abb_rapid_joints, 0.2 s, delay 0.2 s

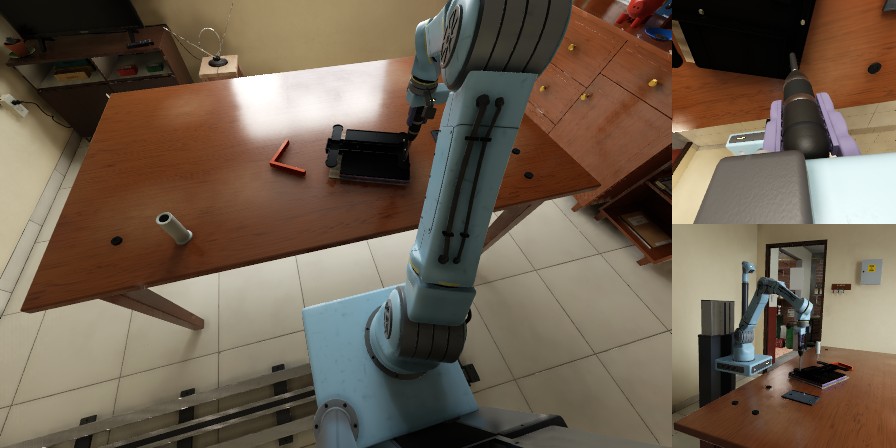R joints 20 28 -1 90 -19 72 -42, 558 -186 202, 1 1 -100, 0 -100 -1, 32. Torso joints 423. Base. Camera 7 168 636, 52 -13 -84, -24 -97 0
MoveAbsJ [19.9,28.4,-1.2,89.8,-18.6,72.2,-41.8], vmax, fine, tool0;
g_MoveTo 32.4;
Set_torso [422.8];
Set_base [0.0,0.0,0.0];

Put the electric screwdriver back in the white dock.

MoveAbsJ [19.6,28.7,-1.5,90.0,-19.1,71.7,-41.3], vmax, fine, tool0;
g_MoveTo 0.0;
